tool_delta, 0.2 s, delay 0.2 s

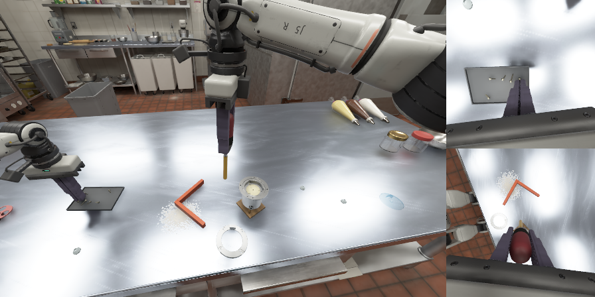R 7 245 342, -1 100 0, 26 0 97, 36. L -495 487 365, 0 100 2, -99 0 -12, 2. Base. Head 0 37. Camera 505, 0 61 79, 100 0 0

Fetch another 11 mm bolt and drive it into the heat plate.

R500500499500500500490 L505464477515504484498
